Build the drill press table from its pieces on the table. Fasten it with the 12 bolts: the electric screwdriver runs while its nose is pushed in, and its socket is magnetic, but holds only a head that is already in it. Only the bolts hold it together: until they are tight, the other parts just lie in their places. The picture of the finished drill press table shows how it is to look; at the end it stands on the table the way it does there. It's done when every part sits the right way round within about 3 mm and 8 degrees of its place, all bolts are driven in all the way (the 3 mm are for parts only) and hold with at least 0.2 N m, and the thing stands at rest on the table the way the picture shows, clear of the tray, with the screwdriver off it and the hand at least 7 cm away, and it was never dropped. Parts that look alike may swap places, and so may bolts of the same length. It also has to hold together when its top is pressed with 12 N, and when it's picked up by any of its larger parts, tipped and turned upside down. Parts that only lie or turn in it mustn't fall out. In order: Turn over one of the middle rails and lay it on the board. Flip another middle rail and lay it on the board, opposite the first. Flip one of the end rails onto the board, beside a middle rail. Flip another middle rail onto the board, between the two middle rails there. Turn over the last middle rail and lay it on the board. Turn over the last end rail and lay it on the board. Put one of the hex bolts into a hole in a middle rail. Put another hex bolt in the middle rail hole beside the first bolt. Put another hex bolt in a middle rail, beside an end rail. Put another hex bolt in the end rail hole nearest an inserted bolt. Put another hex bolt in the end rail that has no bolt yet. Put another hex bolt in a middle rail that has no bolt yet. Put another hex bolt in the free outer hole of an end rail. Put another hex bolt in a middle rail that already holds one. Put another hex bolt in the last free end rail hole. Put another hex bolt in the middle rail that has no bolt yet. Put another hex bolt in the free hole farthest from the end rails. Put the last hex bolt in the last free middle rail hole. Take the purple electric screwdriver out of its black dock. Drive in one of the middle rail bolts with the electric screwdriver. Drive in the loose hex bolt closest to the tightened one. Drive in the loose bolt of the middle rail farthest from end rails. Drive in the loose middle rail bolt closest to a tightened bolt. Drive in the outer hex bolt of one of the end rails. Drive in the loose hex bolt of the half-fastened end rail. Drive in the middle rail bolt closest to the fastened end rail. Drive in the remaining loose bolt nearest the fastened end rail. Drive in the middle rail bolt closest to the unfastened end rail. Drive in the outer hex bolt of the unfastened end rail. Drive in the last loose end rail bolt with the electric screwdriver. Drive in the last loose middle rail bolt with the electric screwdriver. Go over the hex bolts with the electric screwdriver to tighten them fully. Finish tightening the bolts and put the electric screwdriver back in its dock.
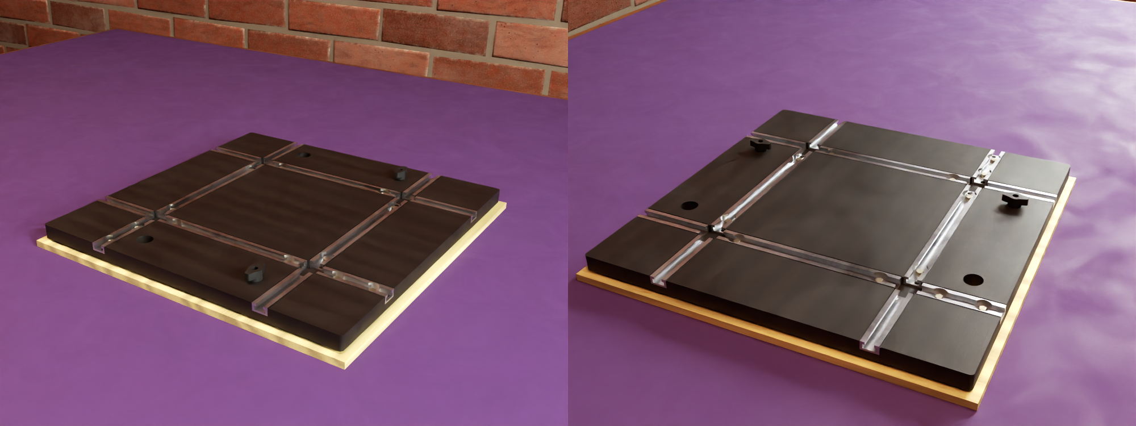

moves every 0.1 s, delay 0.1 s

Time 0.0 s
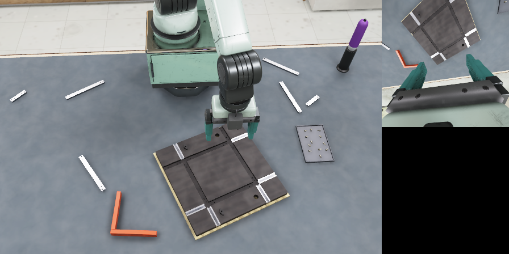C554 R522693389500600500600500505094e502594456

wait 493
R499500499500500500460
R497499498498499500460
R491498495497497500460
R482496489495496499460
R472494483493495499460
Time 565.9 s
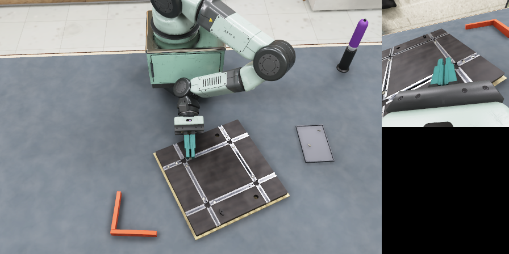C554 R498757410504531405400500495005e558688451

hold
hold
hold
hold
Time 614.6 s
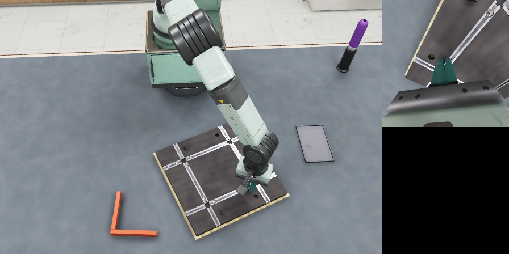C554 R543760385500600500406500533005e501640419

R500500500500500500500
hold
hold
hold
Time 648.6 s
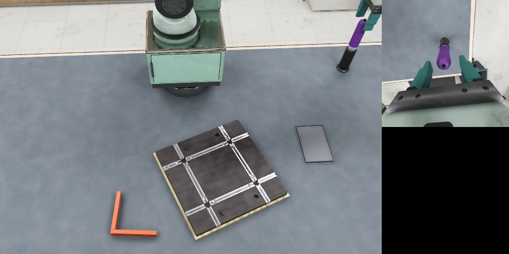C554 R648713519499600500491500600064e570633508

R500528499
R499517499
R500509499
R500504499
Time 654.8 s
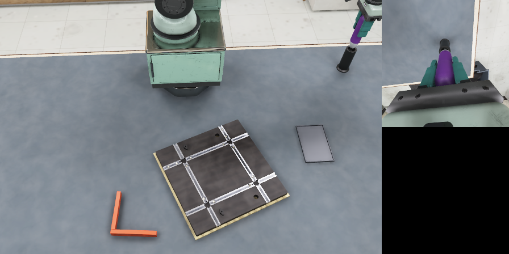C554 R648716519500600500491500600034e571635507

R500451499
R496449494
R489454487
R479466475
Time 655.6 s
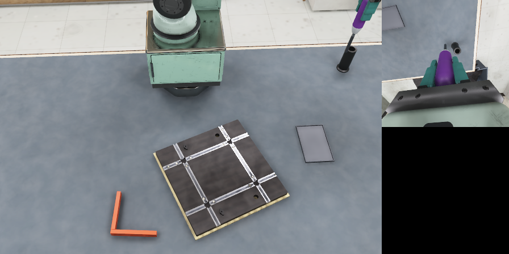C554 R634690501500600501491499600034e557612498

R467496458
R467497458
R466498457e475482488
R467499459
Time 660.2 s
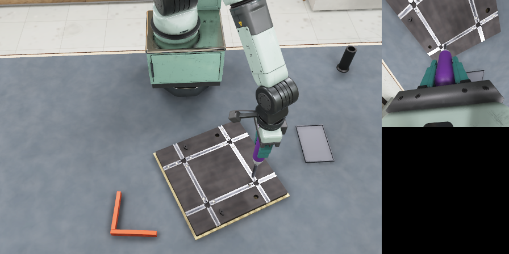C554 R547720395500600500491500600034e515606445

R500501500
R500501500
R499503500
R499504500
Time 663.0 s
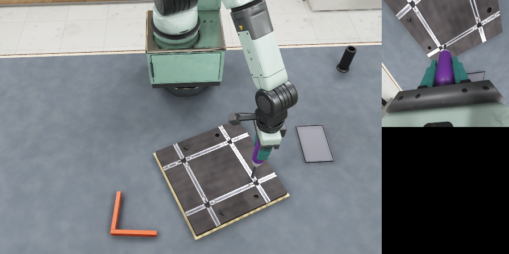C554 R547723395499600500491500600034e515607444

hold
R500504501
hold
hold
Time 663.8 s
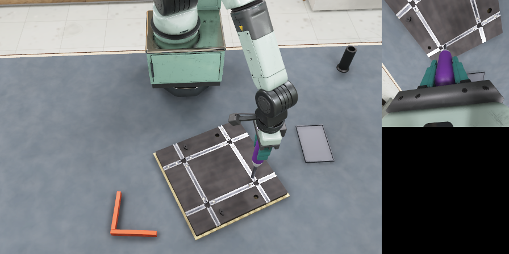C554 R547723395499600500490500600034e515608444

hold
hold
R500501500
R500499500
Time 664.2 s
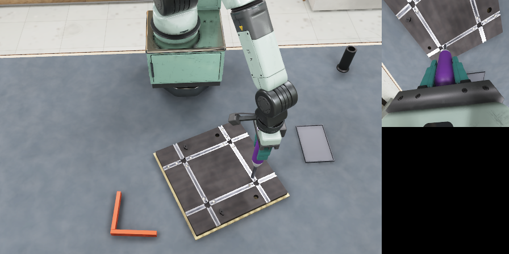C554 R547723395499600500491500600034e515607444

R500499500
R500500501
R500502501
R500504500
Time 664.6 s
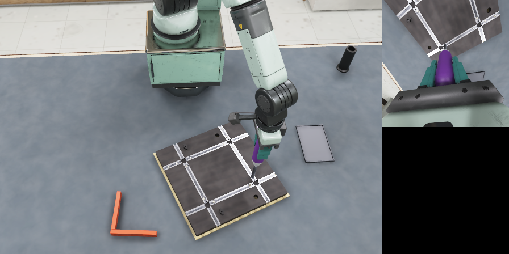C554 R547722395500600500491500600034e515607445

R500505500
R500504500
hold
hold
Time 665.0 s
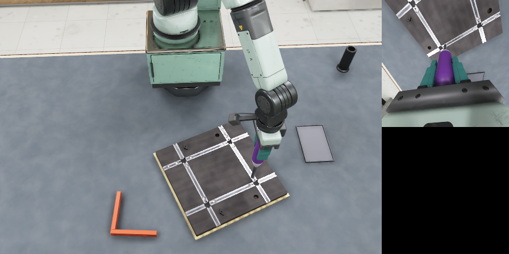C554 R547723395500600500491500600034e515608444

hold
hold
hold
hold
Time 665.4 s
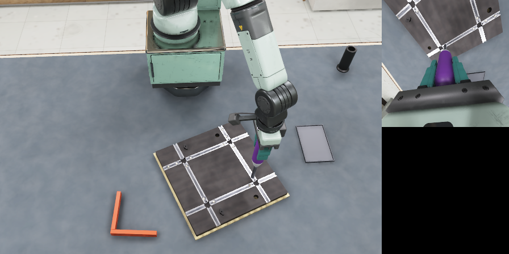C554 R547723395499600500491500600034e515608444

hold
hold
hold
R500499501
R500493500
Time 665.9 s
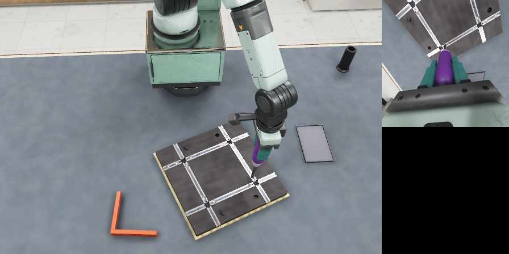C554 R547723395500600500491500600034e515607445

R500484497e499494506
R499476492
R497481485
R496490480
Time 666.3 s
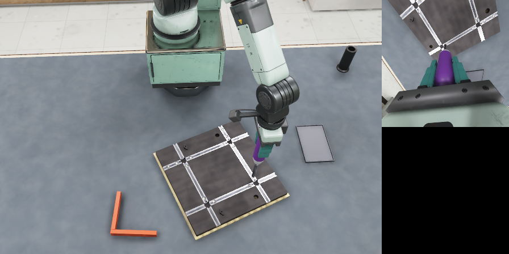C554 R547716393500600500491500600034e514605446

R496499485
R498502492
R499502497
hold
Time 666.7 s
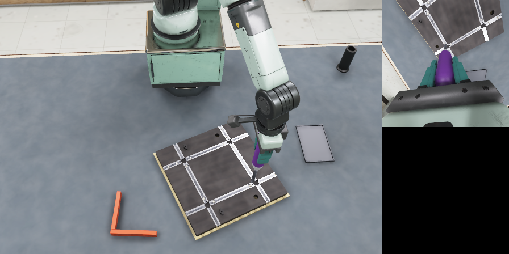C554 R546716388500600500491500600034e513607443

R500499500
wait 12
R499500500
R496504499
R494508499
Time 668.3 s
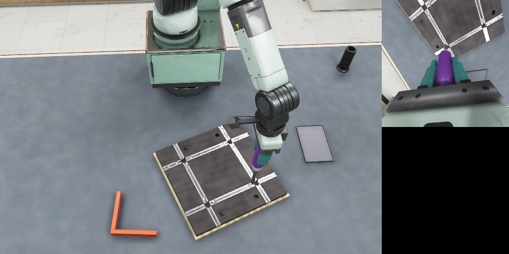C554 R545716387500600500491500600034e513608443

R496508500
R499506501
R500504500
R500503500
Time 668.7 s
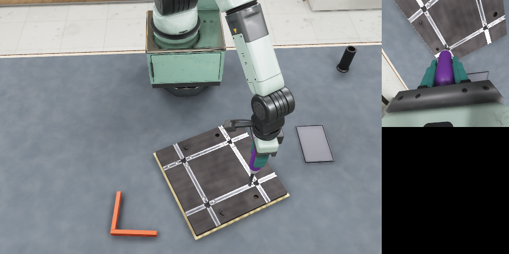C554 R544720387500600500491500600034e513609442

R500502500
R500501500
R499500500
R498500500
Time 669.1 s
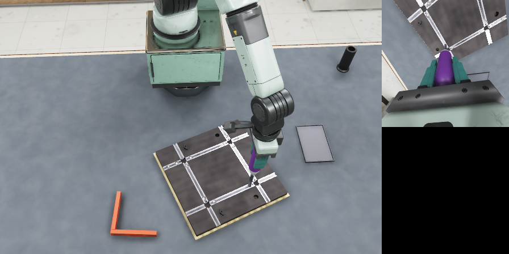C554 R544721387500600500491500600034e513609442

R498500500
R498500500
R499499500
R501498500
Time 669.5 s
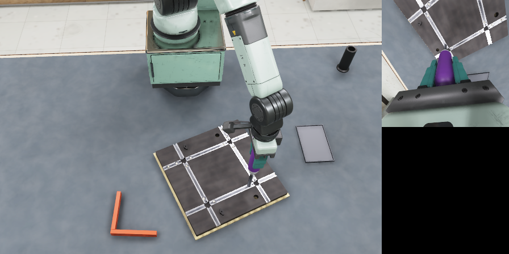C554 R543721387500600500491500600034e513609442

R503498500
R504498501
hold
R502499500
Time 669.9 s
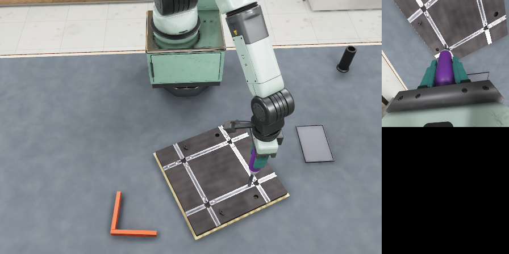C554 R544720388500600500491500600034e513609442

R501500500
R500501500
R499502500
R500502500
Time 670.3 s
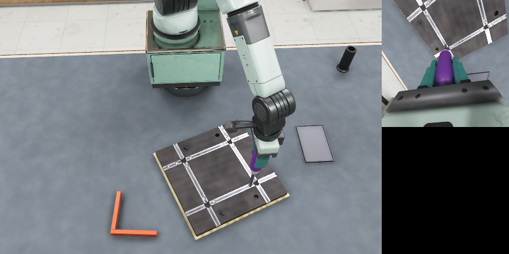C554 R544721388500600500491500600034e514610441

R500503500
R500504500
R500504500
R500504500
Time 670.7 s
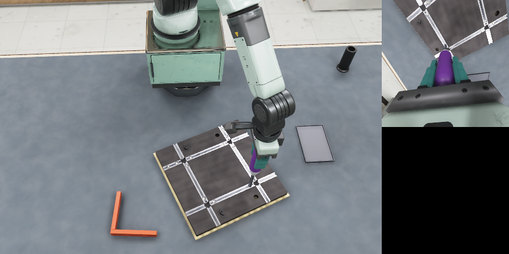C554 R544722387500600500491500600034e514610441

hold
hold
R500503501
hold
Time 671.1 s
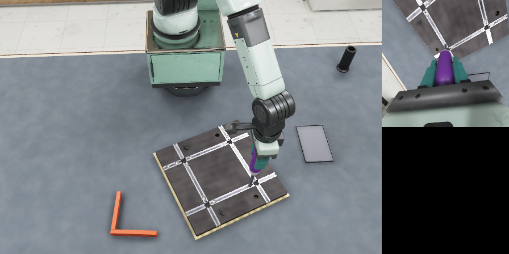C554 R544722387499600500491500600034e514610441

hold
hold
hold
hold
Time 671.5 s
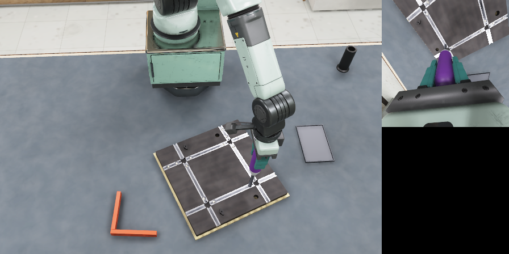C554 R544722387499600500491500600034e514610441

hold
hold
hold
hold
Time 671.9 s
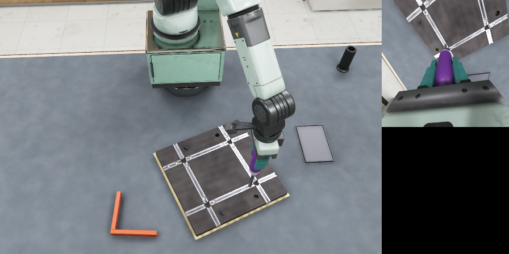C554 R544722388499600500491500600034e514610441

R500503500
R500504500
hold
R499504501
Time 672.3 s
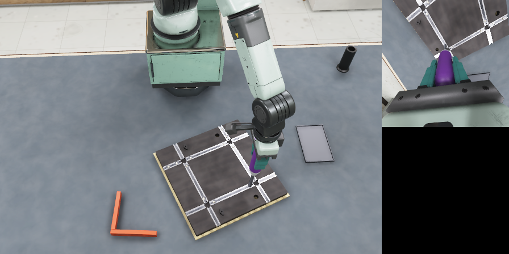C554 R544722387499600500491500600034e514610441

hold
hold
R500504500
hold
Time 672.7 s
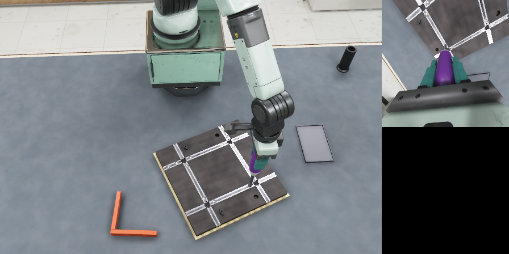C554 R544723388500600500491500600034e514610441

hold
R500504501
hold
hold
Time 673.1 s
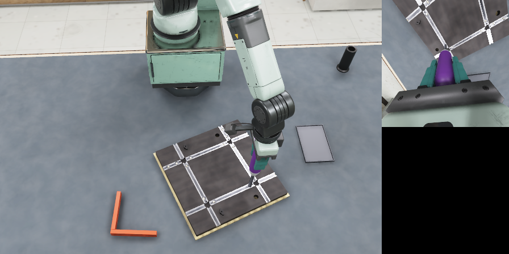C554 R544723387500600500491500600034e514610441

hold
hold
R500503500
hold
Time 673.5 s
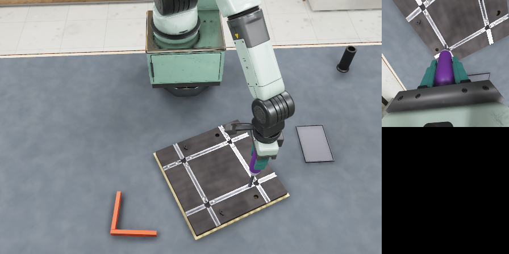C554 R544723388499600500491500600034e514610441

hold
hold
hold
R500501500
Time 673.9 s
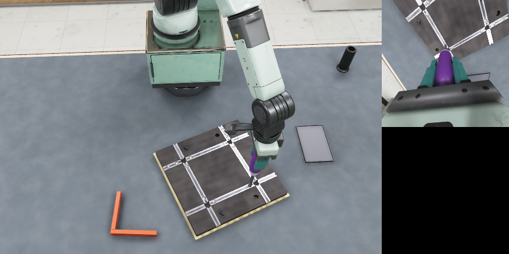C554 R544723387499600500491500600034e514611441

R500499500
R500499500
hold
R500502500
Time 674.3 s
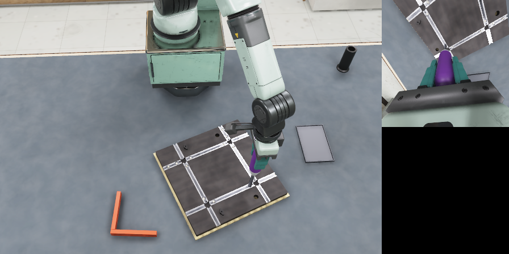C554 R544722387499600500491500600034e514610441

R500504500
R500505501
hold
hold
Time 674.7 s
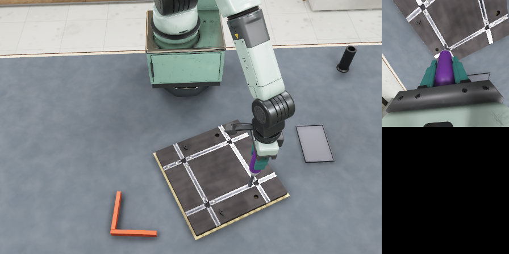C554 R544723388500600500490500600034e514610441

R500503500
hold
hold
hold
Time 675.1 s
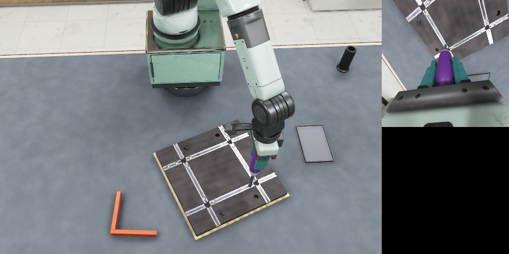C554 R544723387500600500491500600034e514611441

hold
hold
hold
hold
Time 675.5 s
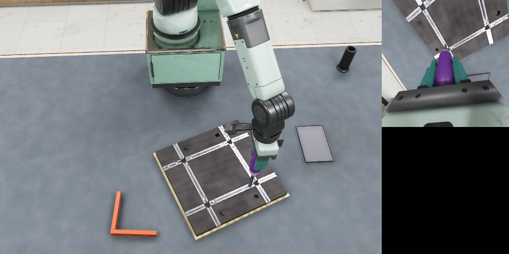C554 R544723387500600500491500600034e514611441

hold
hold
hold
hold
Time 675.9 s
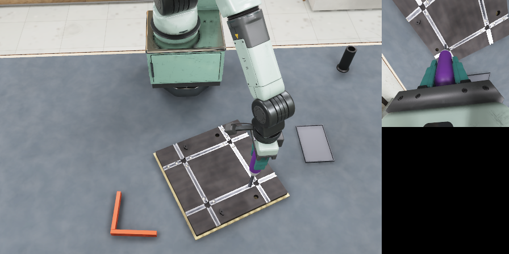C554 R544723387500600500491500600034e514611441

hold
hold
hold
hold
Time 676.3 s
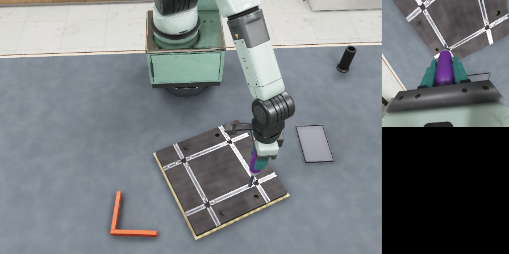C554 R544723387500600500491500600034e514611441

hold
hold
hold
hold
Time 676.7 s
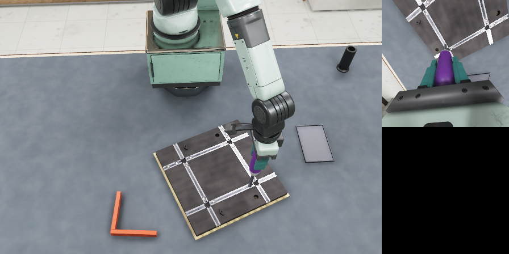C554 R544723387500600500491500600034e514611441

hold
hold
hold
hold
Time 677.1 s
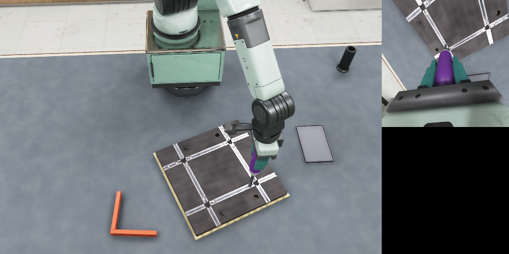C554 R544723387500600500491500600034e514611441

hold
hold
hold
hold
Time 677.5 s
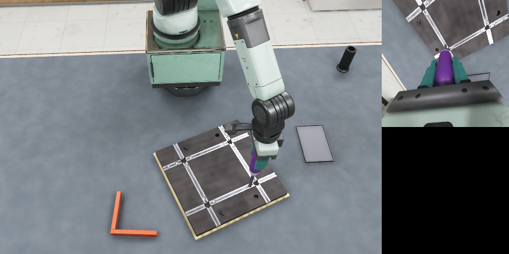C554 R544723387500600500491500600034e514611441

hold
hold
hold
hold
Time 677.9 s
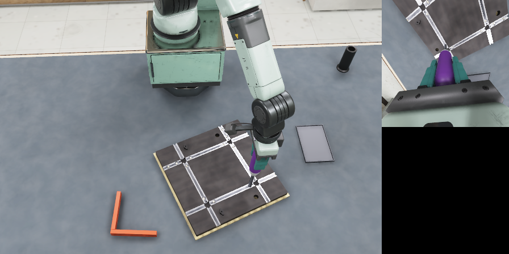C554 R544723387500600500491500600034e514611441

hold
hold
hold
hold
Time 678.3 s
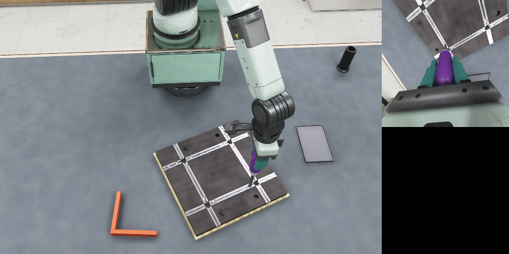C554 R544723387500600500491500600034e514611441

hold
hold
hold
hold
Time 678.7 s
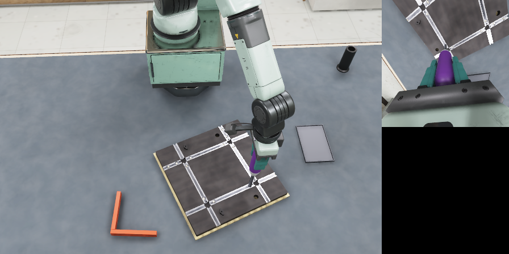C554 R544723387500600500491500600034e514611441

hold
hold
hold
hold
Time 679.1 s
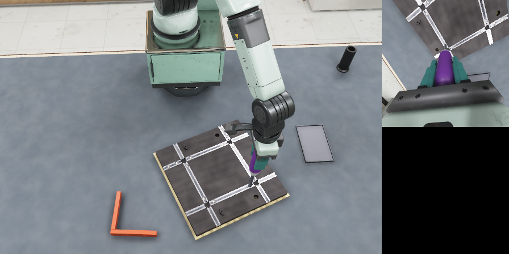C554 R544723387500600500491500600034e514611441

hold
hold
hold
hold
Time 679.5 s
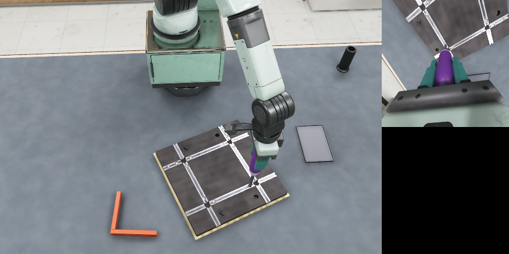C554 R544723387500600500491500600034e514611441

hold
hold
hold
hold
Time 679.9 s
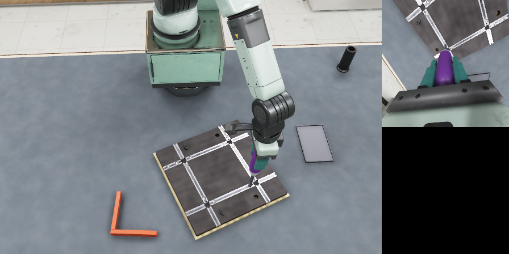C554 R544723387500600500491500600034e514611441

hold
hold
hold
hold
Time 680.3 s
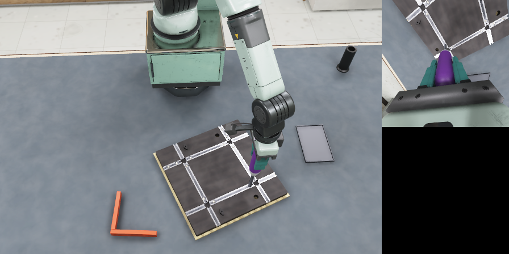C554 R544723387500600500491500600034e514611441

hold
hold
hold
hold
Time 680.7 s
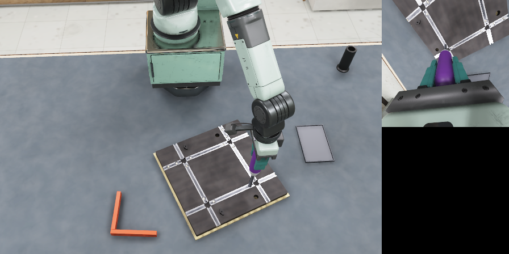C554 R544723387500600500491500600034e514611441

hold
hold
hold
hold
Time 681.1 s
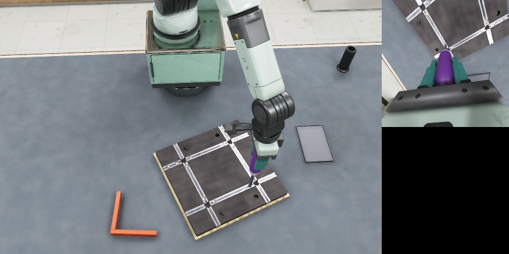C554 R544723387500600500491500600034e514611441

hold
R500500501
R500495501
R496487500
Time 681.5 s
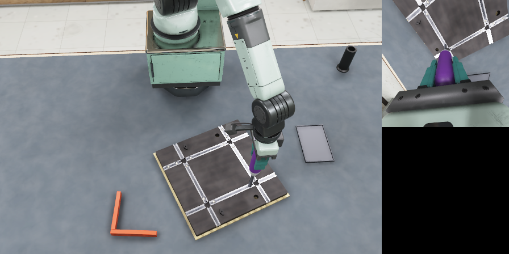C554 R544722388500600500491500600034e514610441

R491477497
R479477490
R466484482
R460492480
